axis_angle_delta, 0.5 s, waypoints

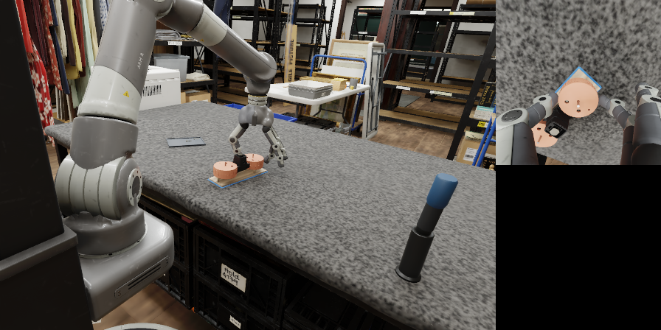R 599 29 57, -1 -1 -100, 49 -87 0, 72, tips 0 -49 175, 30 106 171, 0 47 178, -30 96 176. Base. Camera -186 -488 427, 76 52 -40, 59 -81 7

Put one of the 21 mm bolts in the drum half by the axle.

position: 0.1 0.0 0.0; gripper: 8.5; thumb: 0.0 -0.7 0.0; index: 0.0 1.4 -1.0; middle: 0.0 0.7 0.0; ring: 0.0 2.0 -1.2
base: 0.0 0.0 0.0
